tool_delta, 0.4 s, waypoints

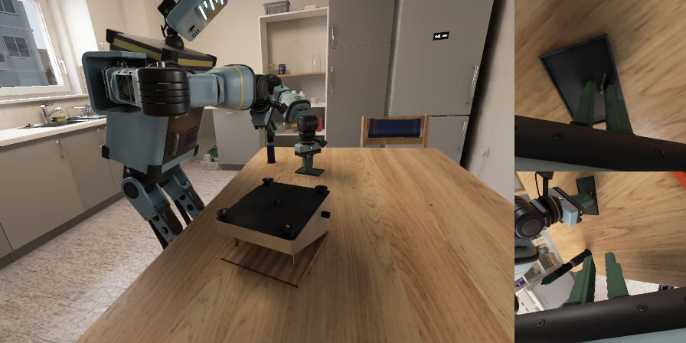R 44 179 930, 28 76 59, -33 65 -68, 14. L 203 402 1107, 0 100 -1, -90 0 -44, 14. Base. Camera 419, -2 34 94, 100 7 0

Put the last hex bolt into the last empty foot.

L500500503499500501500 B500500500
